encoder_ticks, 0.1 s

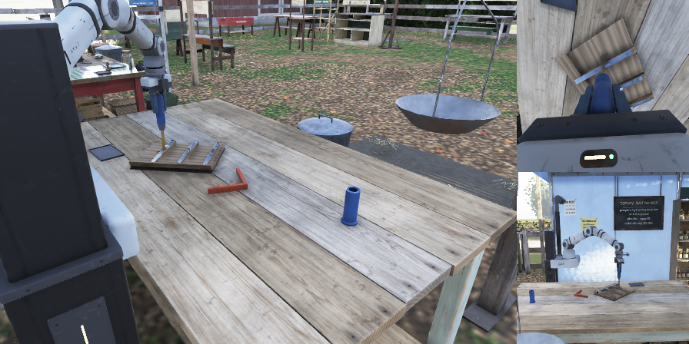R joints 43 61 55 1 64 -64, 589 -483 202, 0 1 -100, 37 -93 -1, 32. Torso joints 585. Base. Camera -689 23 578, 72 -54 -44, -61 -80 0
2532,2743,2676,2055,2773,1315,32,585,0,0,2048

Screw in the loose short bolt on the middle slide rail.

2532,2742,2675,2053,2775,1317,0,585,0,0,2048
